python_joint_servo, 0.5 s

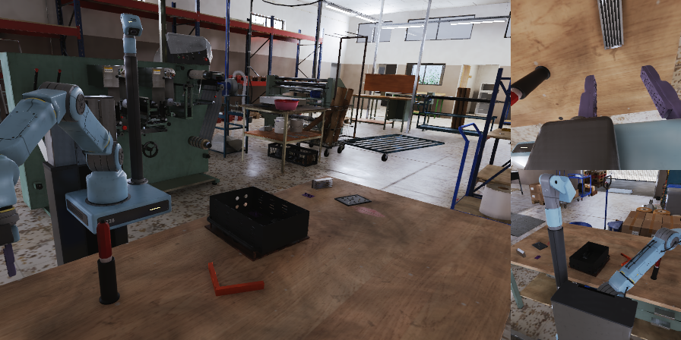R joints 37 50 -6 66 0 63 -64, 604 -410 175, 25 -1 -97, -2 -100 0, 54. Torso joints 481. Base. Camera 1324 -483 559, -66 70 -28, 72 70 4
arm.servo_j([0.641, 0.868, -0.098, 1.152, -0.008, 1.100, -1.121])
arm.gripper.move(0.054)
torso.move(0.481)
base.move(0.000, 0.000, 0.000)

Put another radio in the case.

arm.servo_j([0.642, 0.973, -0.089, 1.230, 0.101, 0.884, -1.110])
torso.move(0.483)
